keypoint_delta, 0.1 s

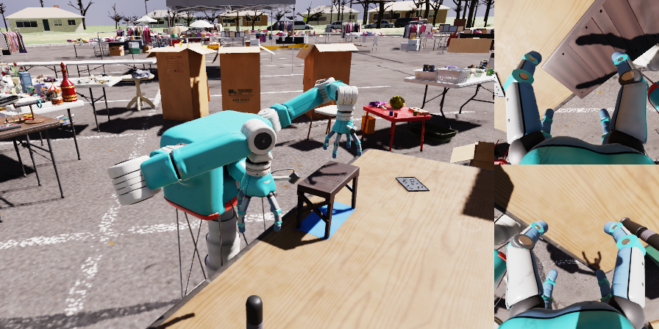R 17 448 743, -1 100 1, -67 0 -74, 105, tips 0 -60 124, 58 0 125, 0 58 125, -57 0 125. L 359 464 1260, 0 100 -1, -60 -1 -80, 124, tips 0 69 123, 69 0 123, 0 -69 123, -68 0 123. Base. Camera 722, -1 38 93, 100 2 0

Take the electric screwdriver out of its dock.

R496505457498500477503500521t500507500i489500500m500489500r510500501 L498484495504500505499499498t500500500i500500500m500500500r500500500 B500500500
